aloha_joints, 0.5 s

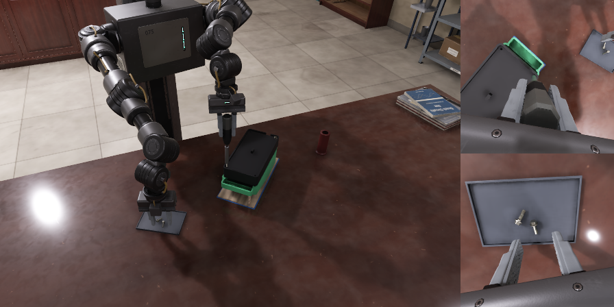R joints 86 6 -137 19 -66 42 147, 696 -313 41, 0 0 -100, 53 85 0, 42. L joints 114 -13 -121 49 -64 33 -47, 664 -41 269, 21 -12 -97, -45 -89 1, 29. Torso joints 684. Base. Camera 1420 -508 922, -65 41 -64, 54 84 0
[1.995, -0.233, -2.111, 0.863, -1.111, 0.576, -0.824, 0.26, 1.496, 0.097, -2.393, 0.330, -1.143, 0.737, 2.558, 0.38, 0.684, 0.000, 0.000, 0.000]

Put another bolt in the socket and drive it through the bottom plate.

[1.986, -0.231, -2.109, 0.869, -1.107, 0.564, -0.820, 0.00, 1.495, 0.098, -2.384, 0.329, -1.149, 0.730, 2.552, 0.38, 0.684, 0.000, 0.000, 0.000]
